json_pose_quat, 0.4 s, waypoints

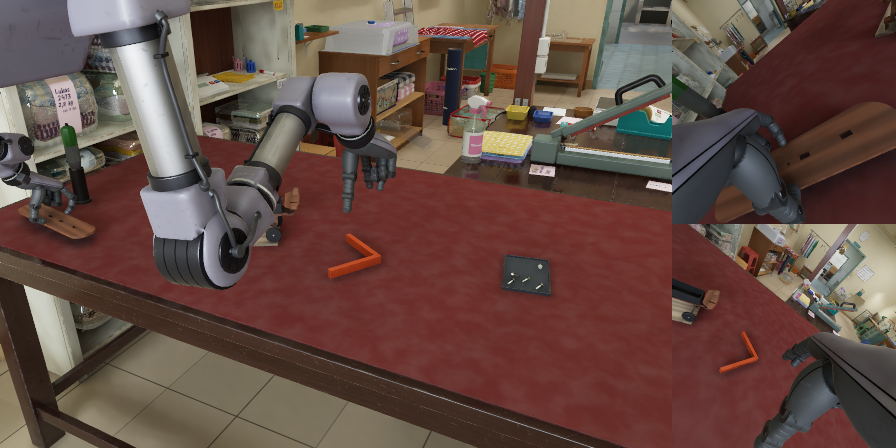R 451 -301 1002, 0 0 -100, 100 0 0, 96, tips 15 -12 123, 26 106 124, 5 106 125, -11 40 66, -27 38 59. L 426 544 793, -1 0 -100, -100 2 1, 35, tips 16 -12 113, 24 -79 114, 5 -45 63, -12 -43 56, -28 -41 50. Base. Camera -407 -696 1391, 80 42 -43, 46 -89 -1
{"right": {"position": [0.451, -0.301, 1.002], "rotation": [0.000, -0.707, -0.707, -0.001], "gripper": 0.096, "thumb": [0.015, -0.012, 0.123], "index": [0.026, 0.106, 0.124], "middle": [0.005, 0.106, 0.125], "ring": [-0.011, 0.040, 0.066], "little": [-0.027, 0.038, 0.059]}, "left": {"position": [0.426, 0.544, 0.793], "rotation": [0.002, 0.701, -0.713, -0.002], "gripper": 0.035, "thumb": [0.016, -0.012, 0.113], "index": [0.024, -0.079, 0.114], "middle": [0.005, -0.045, 0.063], "ring": [-0.012, -0.043, 0.056], "little": [-0.028, -0.041, 0.050]}, "base": [0.000, 0.000, 0.000]}

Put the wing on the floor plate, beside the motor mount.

{"right": {"thumb": [0.015, -0.011, 0.123], "ring": [-0.012, 0.041, 0.065]}, "left": {"position": [0.475, 0.416, 0.860], "rotation": [0.002, 0.591, -0.807, -0.003], "gripper": 0.020, "thumb": [0.020, -0.035, 0.107], "index": [0.022, -0.059, 0.107], "little": [-0.028, -0.040, 0.051]}}
